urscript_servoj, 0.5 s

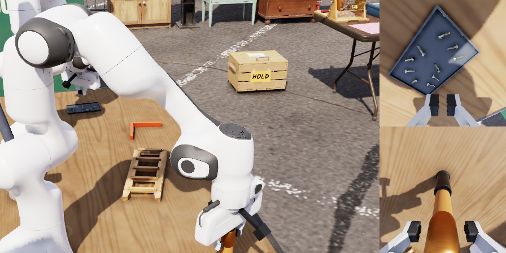R joints -47 3 14 138 -1 39 28, 481 -622 194, 0 0 -100, -86 -50 -1, 56. L joints -93 9 29 158 -20 14 -1, 255 689 74, 0 1 -100, -69 72 1, 10. Camera 110 -1511 940, 26 86 -43, 96 -28 2
servoj([-0.8120, 0.0550, 0.2524, 2.4009, -0.0163, 0.6865, 0.4965]) # right
rq_move(78) # right
servoj([-1.6167, 0.1611, 0.5052, 2.7655, -0.3420, 0.2501, -0.0172]) # left
rq_move(224) # left

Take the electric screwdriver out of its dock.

servoj([-0.8106, 0.0551, 0.2520, 2.4021, -0.0208, 0.6845, 0.5007]) # right
rq_move(255) # right
servoj([-1.7288, 0.1772, 0.5984, 2.7716, -0.4367, 0.2476, -0.5570]) # left
rq_move(223) # left
